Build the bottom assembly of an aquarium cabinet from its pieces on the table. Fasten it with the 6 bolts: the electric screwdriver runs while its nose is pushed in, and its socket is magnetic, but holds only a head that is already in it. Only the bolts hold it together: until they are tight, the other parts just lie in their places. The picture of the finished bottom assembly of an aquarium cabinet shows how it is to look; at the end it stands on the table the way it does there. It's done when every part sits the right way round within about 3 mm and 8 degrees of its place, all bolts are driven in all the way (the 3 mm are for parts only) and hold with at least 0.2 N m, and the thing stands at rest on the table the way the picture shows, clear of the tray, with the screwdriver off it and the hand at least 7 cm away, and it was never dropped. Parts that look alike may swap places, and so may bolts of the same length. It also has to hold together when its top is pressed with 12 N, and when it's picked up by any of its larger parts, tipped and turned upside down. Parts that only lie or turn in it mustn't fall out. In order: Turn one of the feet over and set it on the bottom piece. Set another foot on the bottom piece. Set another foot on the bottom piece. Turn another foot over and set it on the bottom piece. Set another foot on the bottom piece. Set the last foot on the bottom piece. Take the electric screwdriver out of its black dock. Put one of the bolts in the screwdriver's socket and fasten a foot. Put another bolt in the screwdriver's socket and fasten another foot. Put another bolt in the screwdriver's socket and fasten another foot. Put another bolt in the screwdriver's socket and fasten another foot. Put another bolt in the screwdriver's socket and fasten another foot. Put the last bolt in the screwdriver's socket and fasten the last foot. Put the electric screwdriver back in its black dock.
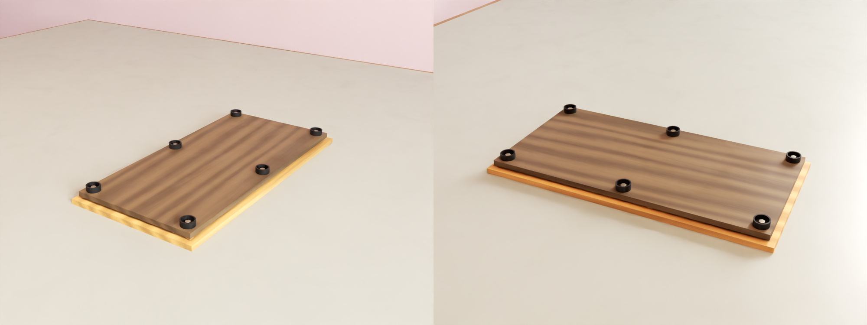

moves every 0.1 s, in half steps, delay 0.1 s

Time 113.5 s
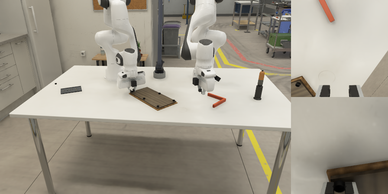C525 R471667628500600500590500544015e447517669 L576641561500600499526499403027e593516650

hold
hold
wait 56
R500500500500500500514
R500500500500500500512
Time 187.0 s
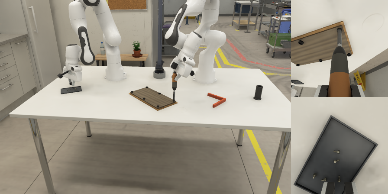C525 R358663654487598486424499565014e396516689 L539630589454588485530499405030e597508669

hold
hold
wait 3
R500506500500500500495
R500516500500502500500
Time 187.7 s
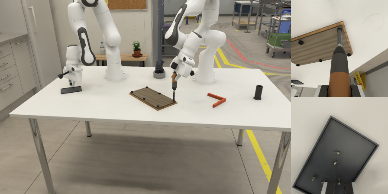C525 R358664654486598484424500566014e394518688 L539630589454588485530499405030e597508669

R500522500
R500522498
R500516498
R500510500e494508487
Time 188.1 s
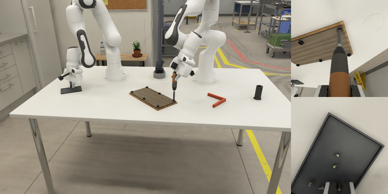C525 R358667654486598485425500566008e390521686 L539630589454588485530499405030e597508669

R500506500
hold
R500504500
R500504500
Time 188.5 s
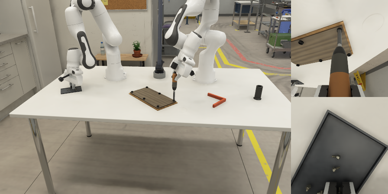C525 R358669654486598485425500566008e388522684 L539630589454588485530499405030e597508669

R500504500e501502492
R500502500
hold
R500502500
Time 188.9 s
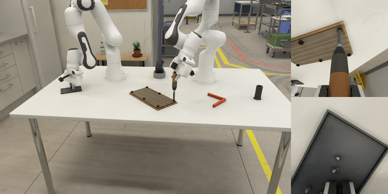C525 R358670654486598485425500566008e388523683 L539630589454588485530499405030e597508669

hold
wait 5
R500504500500500500492
hold
hold
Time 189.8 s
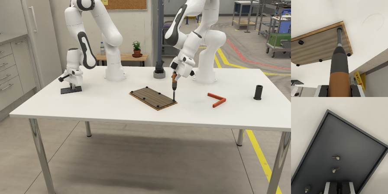C525 R358670654486598485425500566002e388523683 L539630589454588485530499405030e597508669

hold
hold
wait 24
R500500500
R500484500505500495500 L500502500
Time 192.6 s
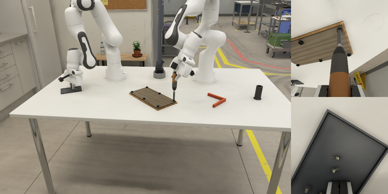C525 R358670654486598485425500566002e388523683 L539630589454588485530499405030e597508669

R502462500510500490500 L500504500
R504430497517500485500e588438555 L502506500
R513416492521500480500 L500508500
R535428471519502484500
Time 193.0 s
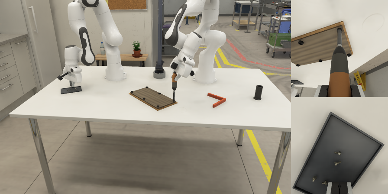C525 R359663654493599491425500566002e398515688 L539630589454588485530499405030e597508669

R565458447514506485500 L500506500
R581478434508508490500
R583490432505508493500 L500506500
R590496434503508495500
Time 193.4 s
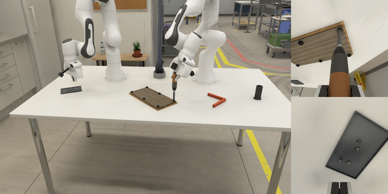C525 R370652645502600501428500570002e415509693 L539630589454588485530500405030e597509669

R593494440503510495500
R598494447503510495500
R601494453503508493500
R603494461503508493500
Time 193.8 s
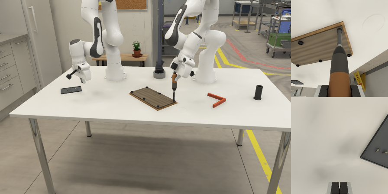C525 R390651632505600504434500575002e421508690 L539631589454588485530500405030e597509669

R604494466503510495500
R607494474503510495500
R608494480503508495500
R610496488503508493500
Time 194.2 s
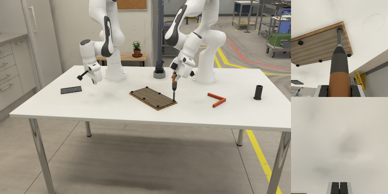C525 R415649625509599507440500580002e430508690 L539631589454588485530500405030e597509669

R609498494503508493500
R609500494503508495500
R610502492
R610506490502502498500
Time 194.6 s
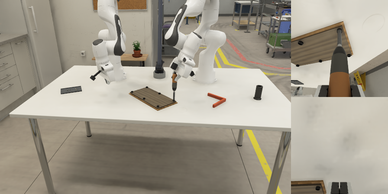C525 R435649623512599508445500584002e434508690 L539631589454588485530500405030e597509668

R608510488
R608512488
R609512486
R609514486
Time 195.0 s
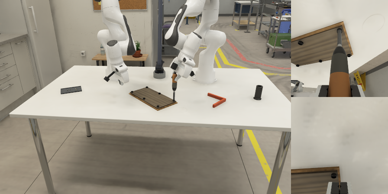C525 R458650621512599509446499584002e435509685 L539631589454588485530500405030e597509668

R609516486
R607518484
R599522484
R577536488
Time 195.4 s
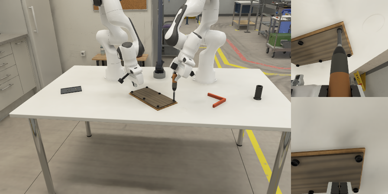C525 R481653618512599509446499584002e435514673 L539631589454588485530500405030e597509669

R551548492
R524546498
R508532499
R500514498
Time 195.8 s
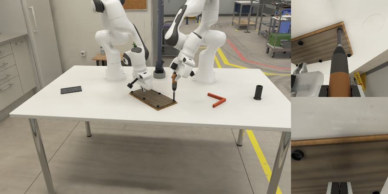C525 R493662617512599509446499584002e439521661 L539631589454588485530500405030e597509669

R500504500
hold
hold
hold
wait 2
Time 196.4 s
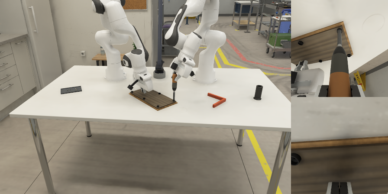C525 R493664617513599509446500584002e439522660 L539631589454588485530500405030e597509668

R500506500 L500506502
R500512500 L500508502
R500512500 L500510500
R502508500 L500510500
R502506500
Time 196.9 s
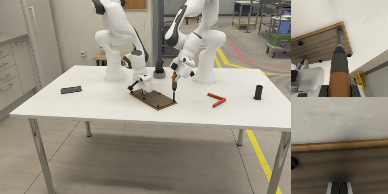C525 R493665617513599509446499584002e439523658 L539631589454588485530499405030e596509668

R500506500
hold
R500502498
R500502500
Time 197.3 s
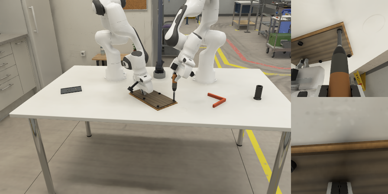C525 R493666617513599509446500584002e440524657 L539631589454588485530499405030e596509668

R500502500
R500502500
R500502500
R500504500
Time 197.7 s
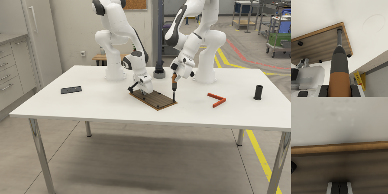C525 R493667616513599509446500584002e440524657 L539631589454588485530499405030e596509668

hold
R500508502
R500510502
R500512502
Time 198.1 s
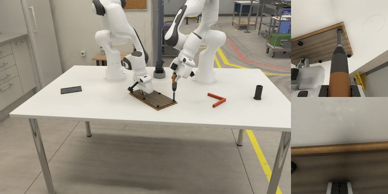C525 R493667616513599508446500584002e440525657 L539631589454588485531500405030e596509668

hold
L500504500
L500498500
L500492502
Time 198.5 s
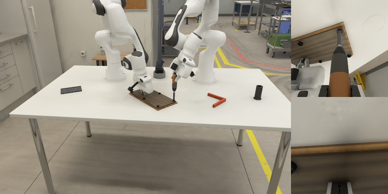C525 R493667616512599508446500584002e440524657 L539631589454588485530499405030e596509668

L500488500
L500476500502500498500
L500470500
L500480500
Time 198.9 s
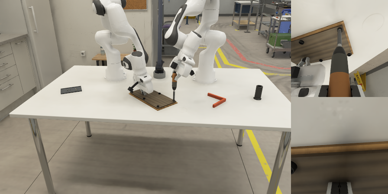C525 R493667616512599508446500584002e440524657 L539629589455588486530500405030e598508670

hold
hold
L502498500
hold
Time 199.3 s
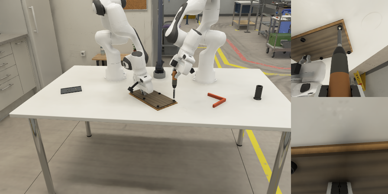C525 R493667616512599508446500584002e440524657 L539626589455588485530500405030e599508672

hold
hold
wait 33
R498506502
R500490502
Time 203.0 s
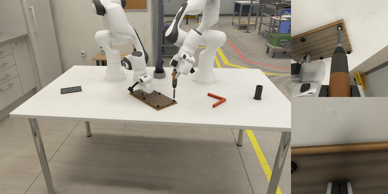C525 R493667616513599508446500584002e440524657 L540626589455588485530500405030e600507672

R501462496501502496500
R504426479502506491500
R504404465503508485500 L498492500
R508396454505510481500e464464556 L498478500
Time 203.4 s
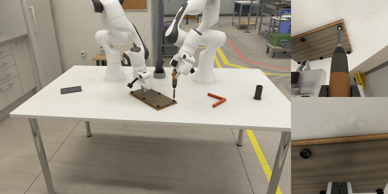C525 R493657614517598509448501585002e437521662 L539626589455588485530500405030e600507672

R508400446506512477500 L490458500
R507404440509512472500 L472438503
R503412438510514468500 L452422505
R499428439510516466500 L438416505498502502500
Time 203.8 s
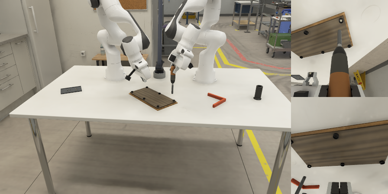C525 R495636603534593510456506590002e430514672 L535616590455588485530500405030e603506676

R492448445510516466500e459508489 L434418504498504502500
R487468452511516463500 L432420505
R482482459513516463500 L427426503500502500500
R476498468514514465500 L415448502500502500500
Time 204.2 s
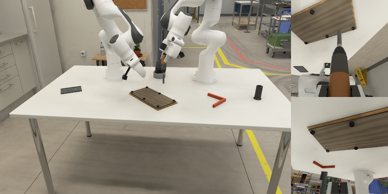C525 R493626592557581512469509595002e421516671 L521599591454588486529500404030e606506682

R471514477514514465500 L410476498
R467536488514514465500 L418502495
R471554497516514465500 L433512492498502502500
R487570506516512466500 L454514494
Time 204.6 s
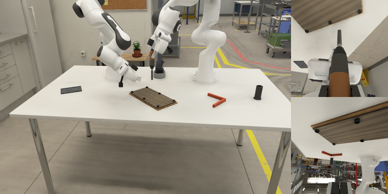C525 R487631588577563512480505598002e406524663 L503595590455588486528500404030e600507677

R512570512513510471500 L475508497
R545546514509506482500 L489504498
R563520513505502493500
R555506510
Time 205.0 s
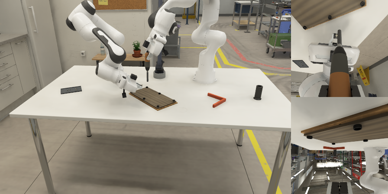C525 R492643590588546512486500599002e393541653 L498597589454588486527499404030e596508673

R531504504
R513500502
hold
hold
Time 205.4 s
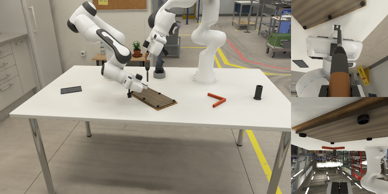C525 R498643591588547512486499599002e395544650 L498597589454588486527499404030e595508673

hold
R500500500
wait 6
L500504502
L499514506500504500500
L498522511
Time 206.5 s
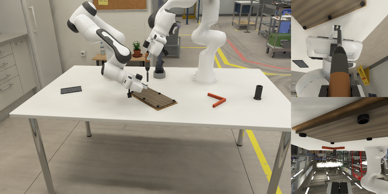C525 R498643591588547512486499599002e395543650 L498598590454588486527499404030e595508673

L498520509500504500500
L499514504
L502510500
L502506500
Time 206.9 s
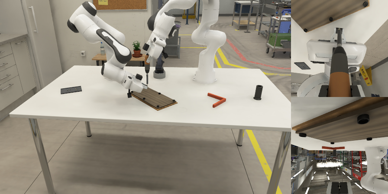C525 R498643591588547512486499599002e395543650 L498602591453588488525499403030e594508672

L500504500
hold
L498502502
L498500502
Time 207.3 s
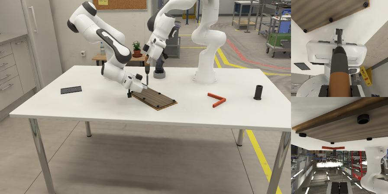C525 R498643591588547512486499599002e395543650 L498603591454588488525499403030e594509671

L498500500
L499498496
L501498496
L504498497
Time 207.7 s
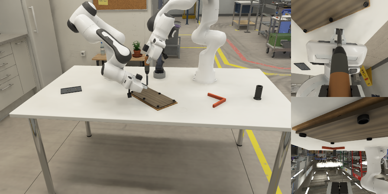C525 R498643591588547512486499599002e395543650 L498603591454588488525499403030e593509671

L504500499
L504500501
hold
R500498500 L501500504
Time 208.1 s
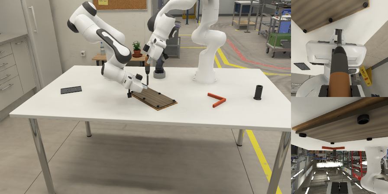C525 R498643591588547512486499599002e395543650 L499603591453588488525499403030e594509671

L499500504
hold
L498502498
L498504498
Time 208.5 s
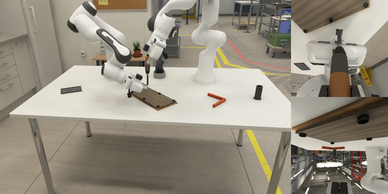C525 R498643591587547512486499599002e395543650 L498603591454588487525499403030e594509671

R500498500500500498500 L500504498
hold
R500498500
hold
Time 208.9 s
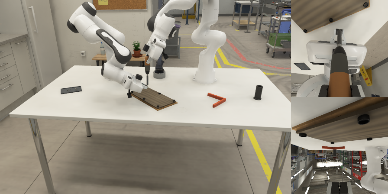C525 R498643591588546512486500599002e395544650 L498603591454588488525500403030e594509671

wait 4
L502500498
L502498498
L502498500
L502500502
L501500504
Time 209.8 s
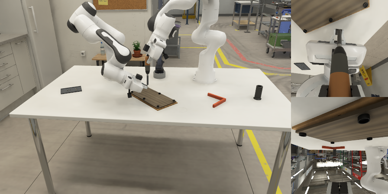C525 R498643591588546512486500599002e395544650 L499603591453588488525499403030e594509671

L497500505
hold
L496500501
L496500499
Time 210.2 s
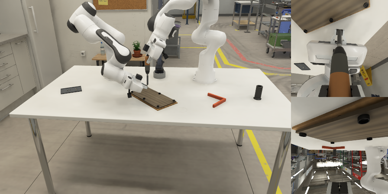C525 R498643591588546512486500599002e395544650 L498603591454588487525499403030e594509671

L497500496
L499500496
L503500495
L502500498500496500500
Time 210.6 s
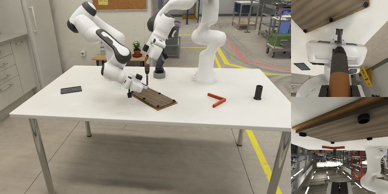C525 R498643591588546512486500599002e395544650 L498603591454588488525500403030e593509671

L502498500500492500500
L502498502498488500500
L502498502498488500500
L500498500500500498500
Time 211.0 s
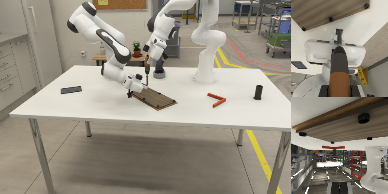C525 R498643591588546512486500599002e395544650 L498603591454587485531500405030e594509671

L500498500502516498500
L502498500500524500500
L502498502500524500500
L500498500500510498500
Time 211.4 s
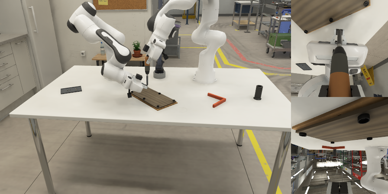C525 R498643591588546512486500599001e395544650 L498603591452587491518500402030e593509671

L500498500500494498500
L502500500500488498500
L502500500500490500500
L502500500500494498500
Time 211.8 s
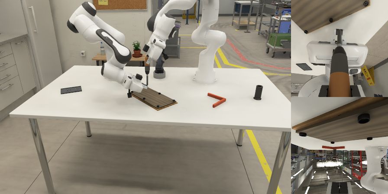C525 R498643591588546512486500599002e395544650 L498603591453588489523500403030e593509671

hold
hold
hold
hold
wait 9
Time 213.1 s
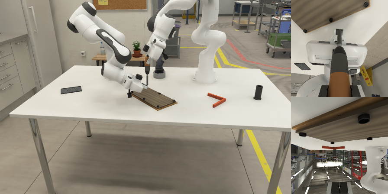C525 R498643591588546512486500599002e395544650 L498603591453588488524500403030e593509671

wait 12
R500500500500500500515
R500500500500500500513
hold
hold
R498498500
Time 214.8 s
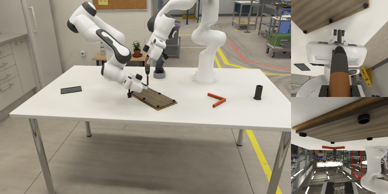C525 R498643591588546512486500599015e395544650 L498604591454588488524499403030e593509671

R484492499e502484510 L503494495
R464484494502502502500 L510492486500504500500
R437480487509508504500 L524510467500510500500
R417482483516512509496 L538536450502514502500
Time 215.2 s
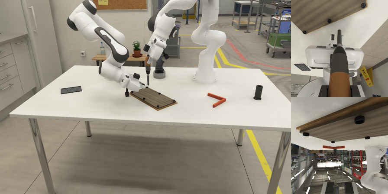C525 R493641590588547512488498599015e395541652 L500603589454588489522499402030e594509671

R417490481523516512500 L546554439502516502500
R430500483527520513500 L545554437500516500500
R436508483529522515500 L544552441500514500500
R440508483529522515500 L538548450500512500500
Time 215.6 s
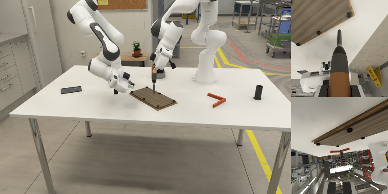C525 R477640587585553509502480598011e395533659 L509614576453588495510500401030e591511662

R442508482529520515500 L526548467
R440510485529520515500 L513546483500504500500
R438510485527522515500 L505536493
R441510487525522514500 L500524498
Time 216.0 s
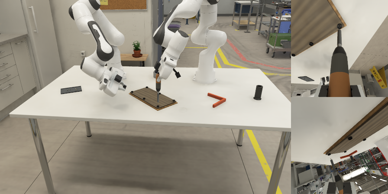C525 R464642583580560508521461590011e398530661 L514624570452588498505500400030e588515653

R441510491525522514500
R440512493527524515500 L500502500
R440510493527524515500
R440510497525524514500
